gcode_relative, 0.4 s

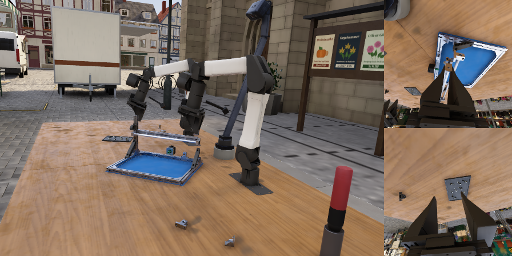R 306 -403 116, 32 -11 -94, 33 94 0, 56. L 181 78 150, 16 -14 -98, 66 75 -1, 13. Camera 655 1112 408, -39 -90 -21, -92 39 5

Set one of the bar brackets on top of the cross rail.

T2 G91 G1 X-0.7 Y0.5 Z-3.8 A0.4 B0.1 C-0.1 S2.7
